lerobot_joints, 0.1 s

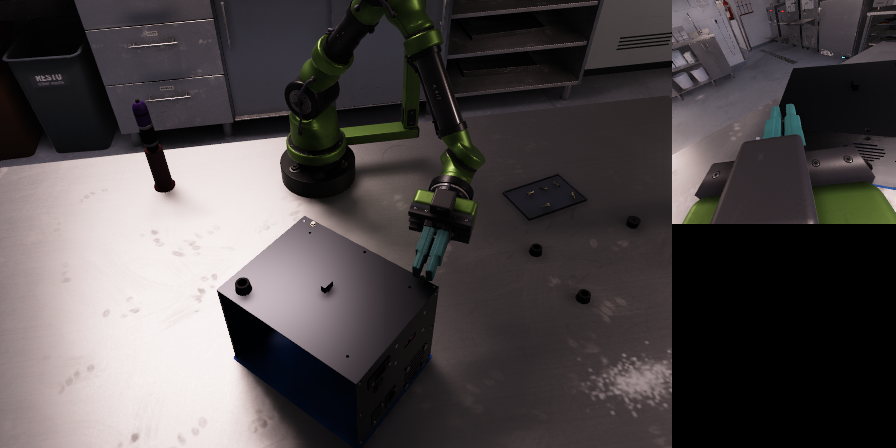R joints -50 29 -18 114 -117 68 126, 498 113 964, 85 -49 -21, -50 -87 -1, 8. Camera 1039 -63 1587, -72 7 -69, 13 99 -4
{"j1.pos": -50.4, "j2.pos": 29.3, "j3.pos": -18.4, "j4.pos": 114.1, "j5.pos": -117.4, "j6.pos": 68.0, "j7.pos": 125.6, "grip.pos": 9}

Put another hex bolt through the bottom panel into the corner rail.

{"j1.pos": -50.4, "j2.pos": 29.3, "j3.pos": -18.3, "j4.pos": 114.1, "j5.pos": -117.3, "j6.pos": 68.0, "j7.pos": 125.5, "grip.pos": 25}
